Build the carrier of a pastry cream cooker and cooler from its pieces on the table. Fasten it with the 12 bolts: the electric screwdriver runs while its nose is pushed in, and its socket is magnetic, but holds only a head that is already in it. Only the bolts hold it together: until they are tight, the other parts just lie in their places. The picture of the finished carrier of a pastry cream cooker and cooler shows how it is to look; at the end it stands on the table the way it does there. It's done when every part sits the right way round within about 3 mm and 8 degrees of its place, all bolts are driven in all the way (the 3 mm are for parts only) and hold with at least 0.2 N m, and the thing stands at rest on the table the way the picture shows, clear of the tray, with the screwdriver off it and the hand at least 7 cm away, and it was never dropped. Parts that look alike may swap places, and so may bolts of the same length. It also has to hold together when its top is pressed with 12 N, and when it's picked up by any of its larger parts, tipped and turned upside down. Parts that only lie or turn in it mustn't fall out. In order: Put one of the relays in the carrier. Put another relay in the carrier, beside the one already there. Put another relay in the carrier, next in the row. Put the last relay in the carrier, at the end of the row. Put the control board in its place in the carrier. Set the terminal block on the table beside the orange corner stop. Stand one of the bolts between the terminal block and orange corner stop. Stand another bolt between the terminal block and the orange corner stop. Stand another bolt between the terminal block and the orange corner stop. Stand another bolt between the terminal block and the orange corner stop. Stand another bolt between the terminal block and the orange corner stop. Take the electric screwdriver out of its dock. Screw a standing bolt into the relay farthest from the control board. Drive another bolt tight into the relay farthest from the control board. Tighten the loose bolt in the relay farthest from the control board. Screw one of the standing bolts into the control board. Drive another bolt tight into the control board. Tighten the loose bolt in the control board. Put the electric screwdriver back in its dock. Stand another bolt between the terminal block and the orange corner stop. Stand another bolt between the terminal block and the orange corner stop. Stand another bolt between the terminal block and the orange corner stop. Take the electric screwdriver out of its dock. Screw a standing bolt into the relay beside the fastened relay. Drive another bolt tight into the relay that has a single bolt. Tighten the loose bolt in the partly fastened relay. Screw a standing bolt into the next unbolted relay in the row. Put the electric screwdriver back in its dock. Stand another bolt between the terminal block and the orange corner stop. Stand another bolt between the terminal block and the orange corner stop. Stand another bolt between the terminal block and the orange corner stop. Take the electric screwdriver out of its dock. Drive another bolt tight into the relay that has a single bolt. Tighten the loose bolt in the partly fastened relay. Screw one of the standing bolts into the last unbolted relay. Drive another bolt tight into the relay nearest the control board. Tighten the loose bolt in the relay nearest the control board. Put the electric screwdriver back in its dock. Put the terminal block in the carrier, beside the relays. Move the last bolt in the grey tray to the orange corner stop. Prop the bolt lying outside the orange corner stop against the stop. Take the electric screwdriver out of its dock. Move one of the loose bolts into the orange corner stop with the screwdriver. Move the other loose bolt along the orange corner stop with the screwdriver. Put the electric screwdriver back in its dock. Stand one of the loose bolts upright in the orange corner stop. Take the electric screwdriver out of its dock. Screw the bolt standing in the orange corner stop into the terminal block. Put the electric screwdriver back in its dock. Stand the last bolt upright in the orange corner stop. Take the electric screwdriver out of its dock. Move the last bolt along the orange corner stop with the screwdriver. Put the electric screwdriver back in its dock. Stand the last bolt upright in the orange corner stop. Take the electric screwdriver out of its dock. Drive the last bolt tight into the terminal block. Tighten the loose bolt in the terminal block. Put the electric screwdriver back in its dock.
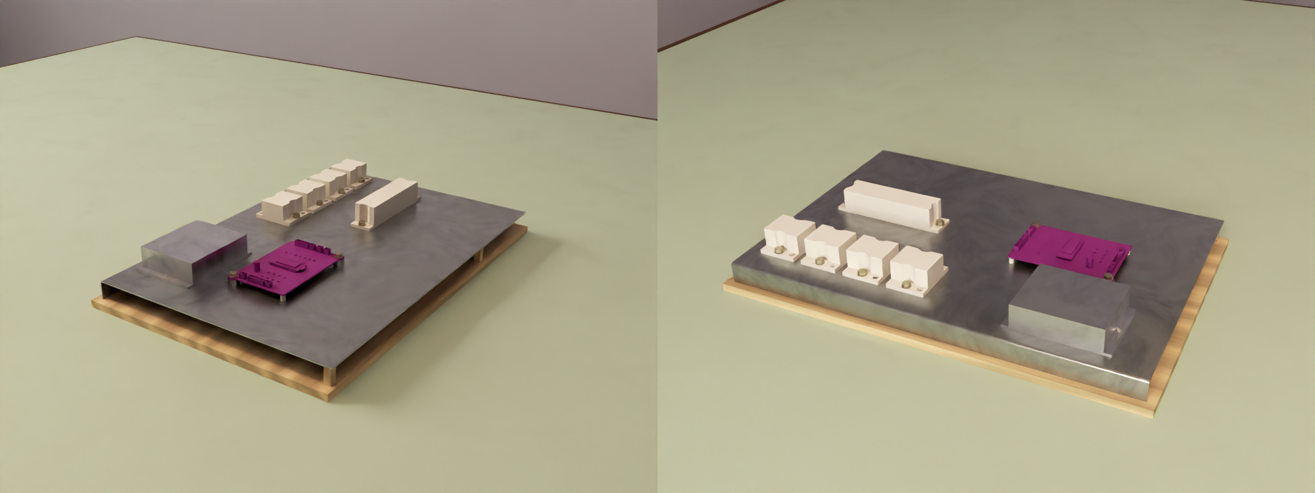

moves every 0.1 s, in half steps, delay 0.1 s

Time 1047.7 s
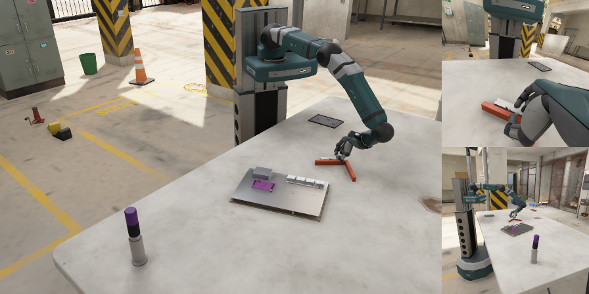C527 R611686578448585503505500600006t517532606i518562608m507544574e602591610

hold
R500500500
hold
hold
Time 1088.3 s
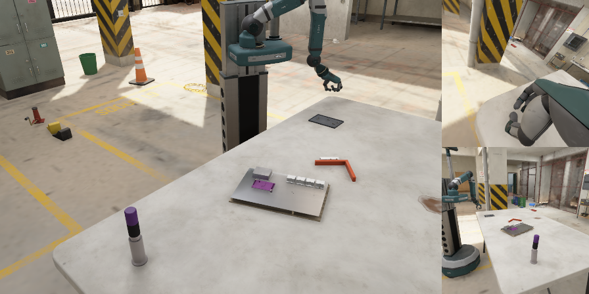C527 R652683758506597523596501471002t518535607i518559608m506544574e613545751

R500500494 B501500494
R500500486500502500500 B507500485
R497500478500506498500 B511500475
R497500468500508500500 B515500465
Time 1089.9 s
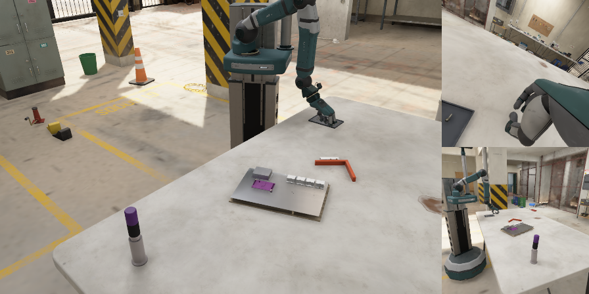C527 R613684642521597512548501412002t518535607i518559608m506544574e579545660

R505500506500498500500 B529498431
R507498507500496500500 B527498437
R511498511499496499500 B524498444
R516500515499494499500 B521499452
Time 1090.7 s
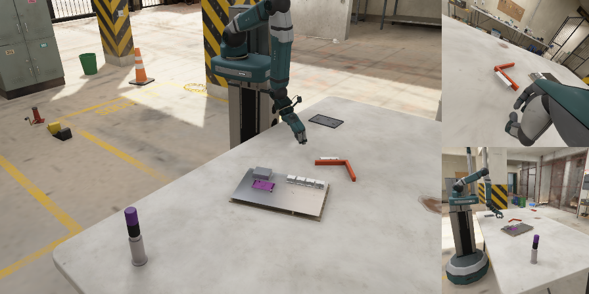C527 R579684607523597506525500403002t518535607i518559608m506544574e553545636

R533500519500492500500 B502499497
R532500521500492500500 B502499505
R528498519500492500500 B505499513
R527498518500492500500 B508500522
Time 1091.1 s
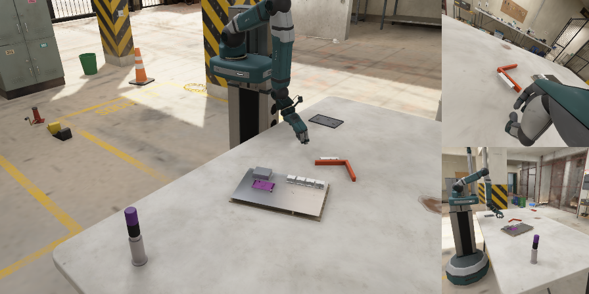C527 R585684610523597508531500405002t518535607i518559608m506544574e557545638

R526500518500492500500 B511500530
R526500518500492500500 B513500537
R523500519500494500500 B516500544
R521500519500494500500 B518500551
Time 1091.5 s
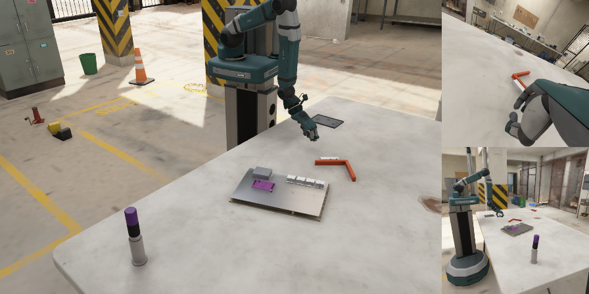C527 R596684616521597511545500411002t518535607i518559608m506544574e564545640

R519500518500494500500 B521501558
R518500519500494500500 B523501564
R516500518500494500500 B525501569
R513500518500494500500 B526502573
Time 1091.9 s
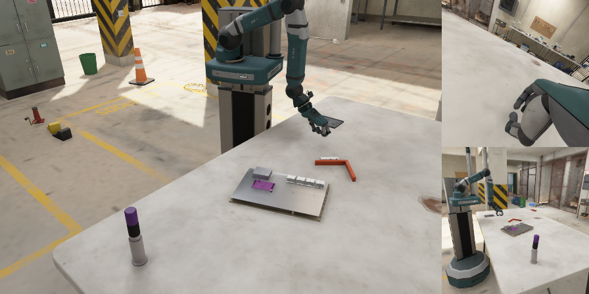C527 R608684627518597515563500423002t518535607i518559608m506544574e572545644

R511500517500496500500 B528502579
R510500517500496500500 B529502581
R507500514500496500500 B530503584
R504498511 B531503586
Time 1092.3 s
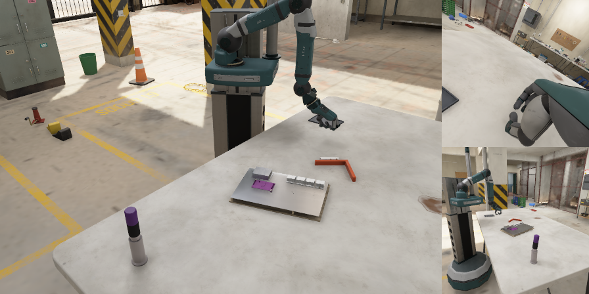C527 R619684640514597519579500439002t518535607i518559608m506544574e578545647

R503498510500498500500 B532503586
R500500506 B532503587
B532503586
B531503584
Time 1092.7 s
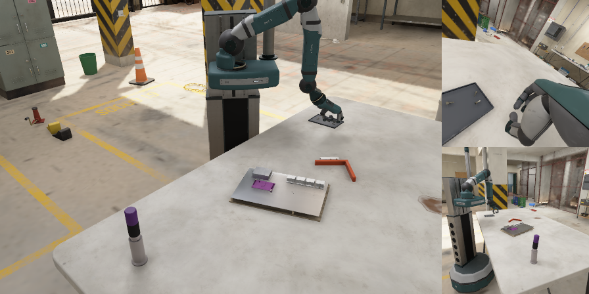C527 R627684660508597523594500466002t518535607i518559608m506544574e587545655

R501500496 B530503582
R501500494500502500500 B530503580
R501500492 B529503576
R502500490500502500500 B528503572
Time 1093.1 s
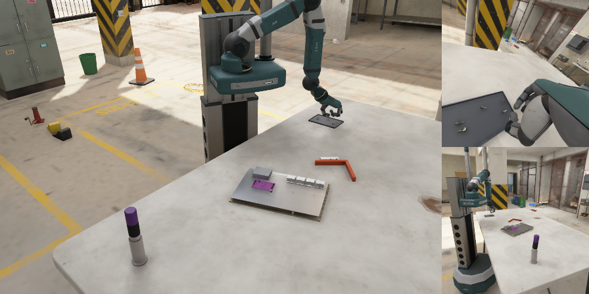C527 R629684675502597524599500490002t518535607i518559608m506544574e591545661

R503500488500504500500 B526503567
R504500484500504500500 B524502562
R505500483500504500500 B522502556
R506498483500504500500 B520502552
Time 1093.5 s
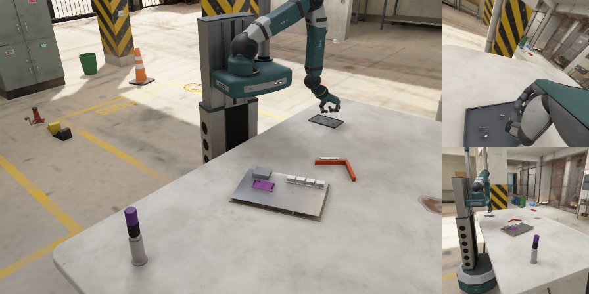C527 R629684685498597524600501506002t518535607i518559608m506544574e594545664

R507498481500506500500 B518502546
R508500481500506500500 B515502539
R509500480501506498500 B513501533
R508500477501506498500 B510501527
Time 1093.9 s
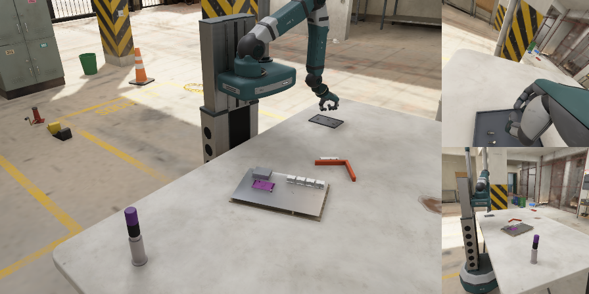C527 R629684691495597524599500517002t518535607i518559608m506544574e597545666

R509500476500506500500 B507501520
R509500478500506500500 B504501513
R510500476500506500500
R510500476500506500500
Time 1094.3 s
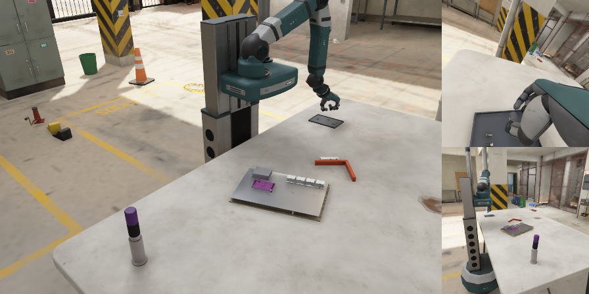C527 R631684689496597524598500517002t518535607i518559608m506544574e599546664

R508500482500504500500
R505498489
R502500494
R502500496500500500500
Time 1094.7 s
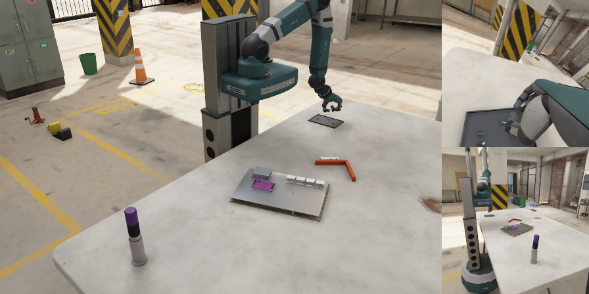C527 R632683686496597524599500515002t518535607i518559608m506544574e600545663

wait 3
R499500497
R500500500 B500500500
hold
hold
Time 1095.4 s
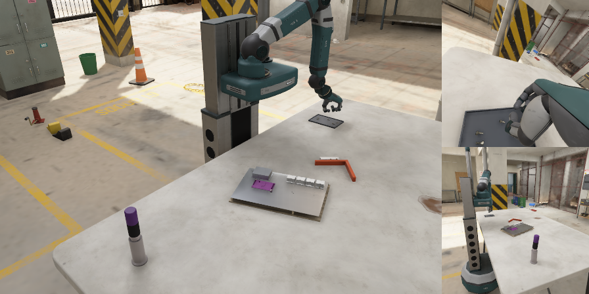C527 R632684686496597524599500515002t518535607i518559608m506544574e600545663

hold
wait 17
R497516501
R494534504500498500500
R494538504
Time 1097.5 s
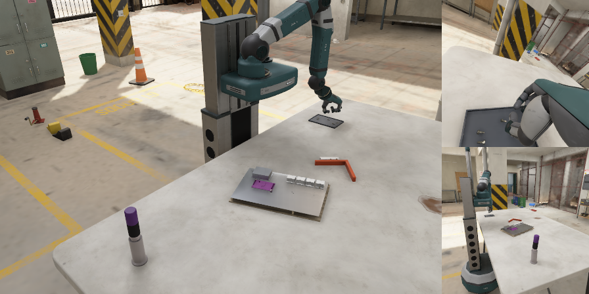C527 R632687686496597524599500515002t518535607i518559608m506544574e601549664

R495534502500498500500
R497528501
R500524500
R501520498
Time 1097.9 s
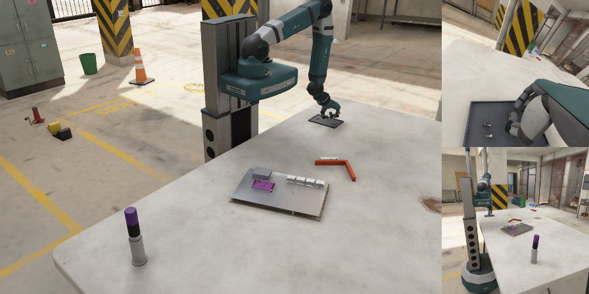C527 R631693687496597523599500516002t518535607i518559608m506544574e603554665

R501516498
R501508498
R500504500
R500502500
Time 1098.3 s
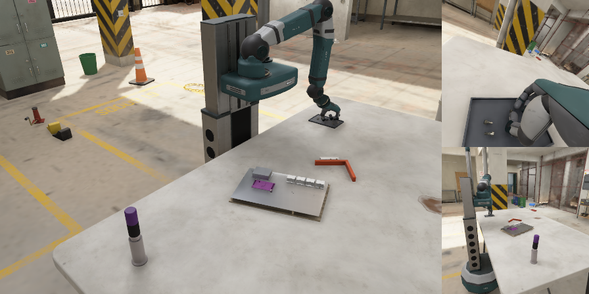C527 R631696687496597523599500516002t518535606i518559608m506544574e604557666

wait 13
Rt500500501
hold
hold
hold
hold
Rt499499501
hold
Ri500499500
Rt500504500i501495500
hold
Ri501495500
Ri500495500
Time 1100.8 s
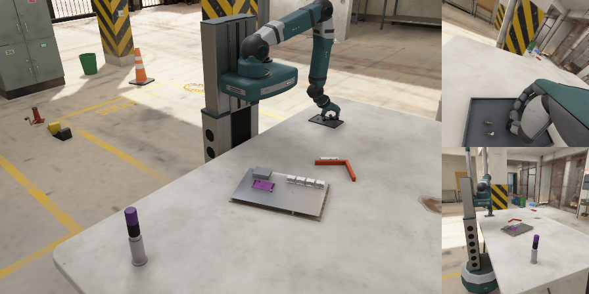C527 R631696687496597523599500516000t518538606i519555608m506544574e604557666

R498500499t500501500
R498496499t500498500i500499500
R500494500t500500499i500498499m500500498
R500490500t500501499i500497498m500500497
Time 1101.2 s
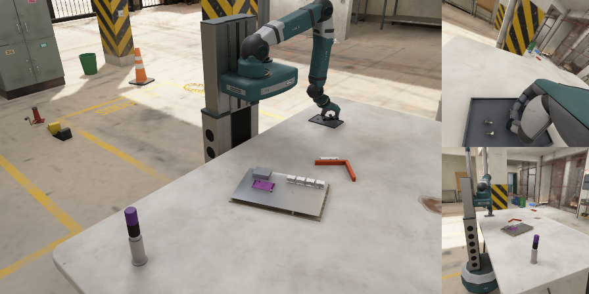C527 R631695687496597523599500516000t518538606i519552608m506544574e604557666

R500484500m500500497
R500480500m500500497
R500478500m500500497
R500480500
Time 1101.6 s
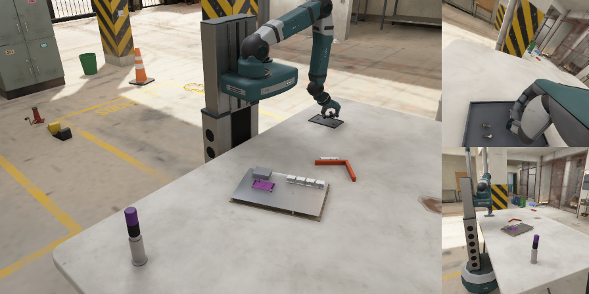C527 R631692687496597523599500516000t518538606i519551608m507544571e603554665

R500486500m500500498
hold
hold
hold
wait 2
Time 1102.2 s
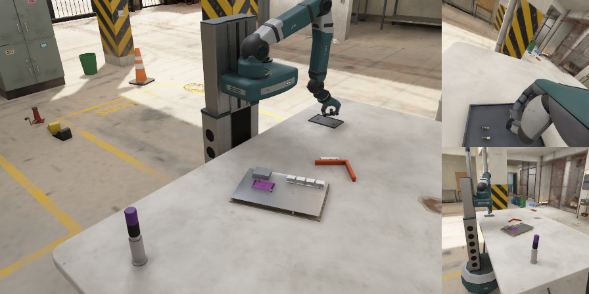C527 R631690687496597523599500516000t518538606i519551608m507544568e602551664

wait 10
Ri500498499
hold
Rt500502499
hold
R507494494500502500500
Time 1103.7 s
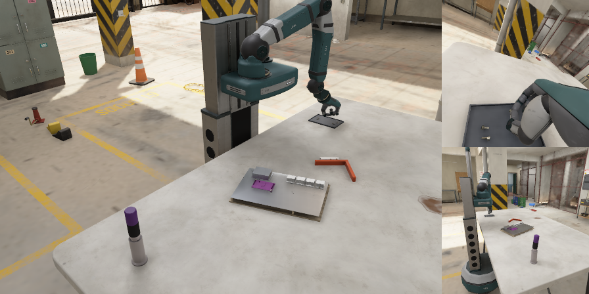C527 R631690687496597523599500516000t518538606i519551608m507544568e602551664

R525480478504512500500
R545470463507522499500
R559468445509528500500
R569474432511534500500
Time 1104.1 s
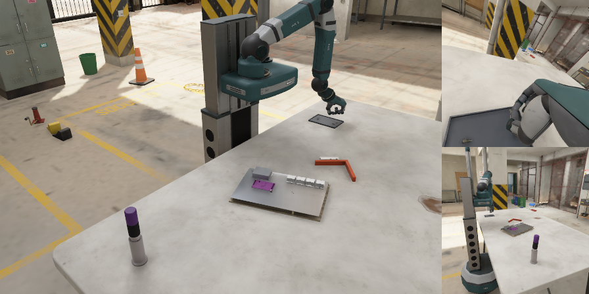C527 R640684679500596528600499502000t518538606i519551608m507544568e603547657

R569486421512534498500
R566494413510534498500
R563498410508532497500
R563500410508532497500
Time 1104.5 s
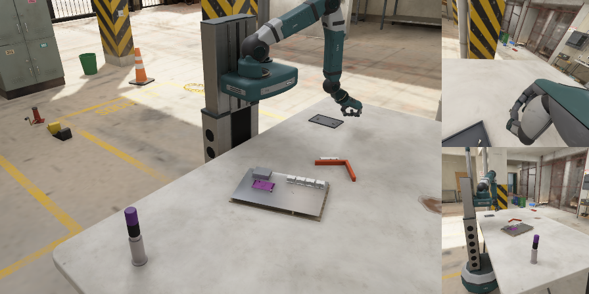C527 R655682663509593535597499477000t518538606i519551608m507544568e607547645

R561498409509532495500
R560498408509530495500
R557498405508530497500
R553498403508528497500
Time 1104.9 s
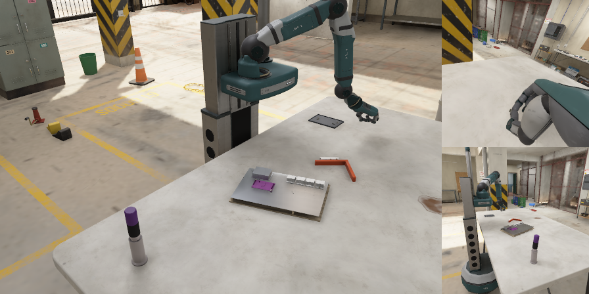C527 R668682644520590538589499455000t518538606i519551608m507544568e610550633

R547496403507528494500
R542494403507528494500
R536492407507526494500
R531492420506522496500
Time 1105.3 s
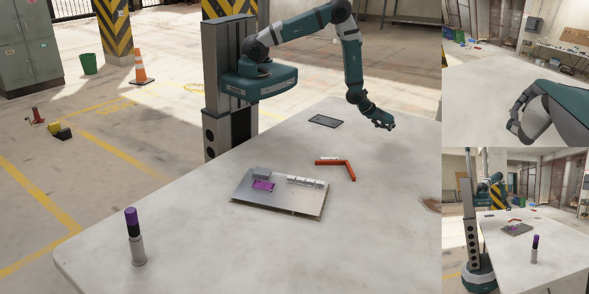C527 R678680624531587538578500438000t518538606i519551608m507544568e611552622

R520494439504516495500
R511496459503510497500
R505498478
R501498492500502500500
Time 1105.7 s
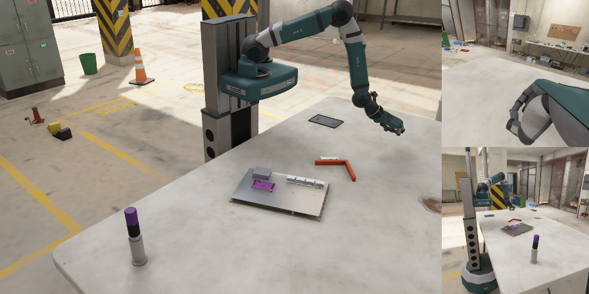C527 R682679615535585538573500431000t518538606i519551608m507544568e610553618

hold
hold
hold
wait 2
R499500497 B499500497
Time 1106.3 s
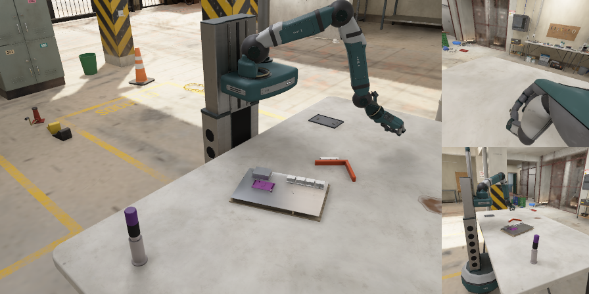C527 R682679615536585538572500431000t518538606i519551608m507544568e610553617

R498500490 B496500489
R495500476500504500500 B493500478
R490498461500508500500 B489500467
R487500452500510500500 B486501457
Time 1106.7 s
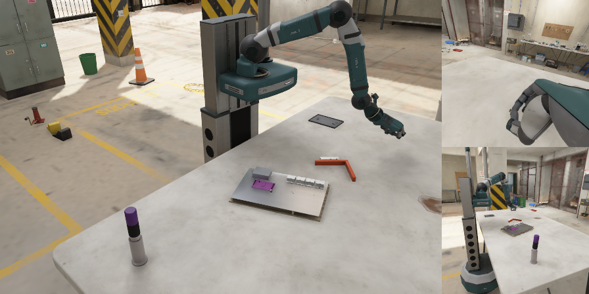C527 R677679602539586534566500425000t518538606i519551608m507544568e606553612

R484500451500510500500 B483501448
R483500455498508499500 B480501441
R482498460498508499500 B478501435
R481498467500508500500 B477502429
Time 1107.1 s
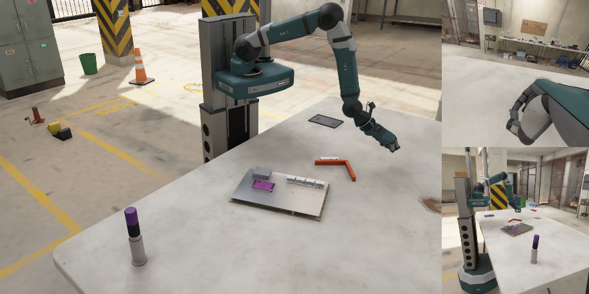C527 R658679574546586524546500411000t518538606i519551608m507544568e592553599

R483500471500506500500 B475502424
R485500476500504500500 B474502423
R489500485498504500500 B474502422
R492500492 B474502423
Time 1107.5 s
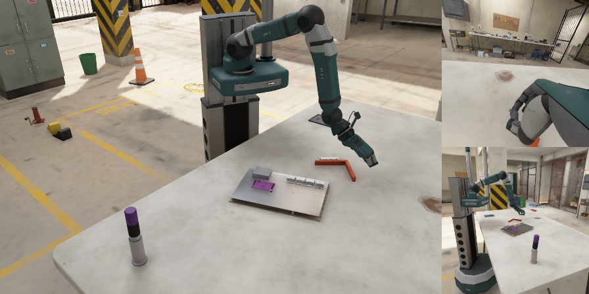C527 R632679551550586512523500403000t518538606i519551608m507544568e577553592

R498500498 B475502426
R504498503500500500500 B476502429
R510500508500498500500 B478502434
R517500512500496500500 B481501441
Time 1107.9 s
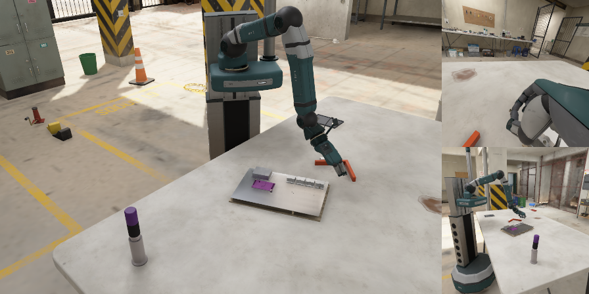C527 R600679537552586499498500400000t518538606i519551608m507544568e555553590

R525500516500494500500 B483501449
R531500517500494500500 B486501457
R535500519500492500500 B489501467
R540500522500492500500 B493501477
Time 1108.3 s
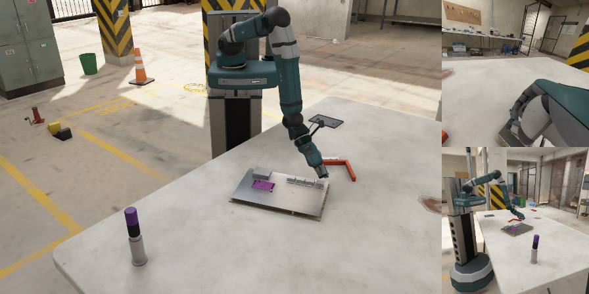C527 R589679536551586495490500400000t518538606i519551608m507544568e548553593

R544500524502492499500 B497501488
R547500525500490500500 B495501497
R541500521500490500500 B484501499
R526498519 B470501501
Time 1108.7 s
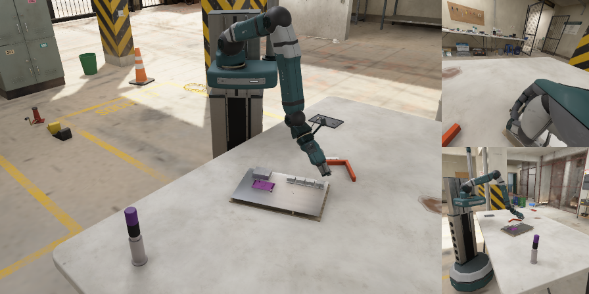C527 R594680542552586497494500400000t518538606i519551608m507544568e550553599

R517496516500496500500 B457500504
R512498512 B447500505
B443500502
B444500502
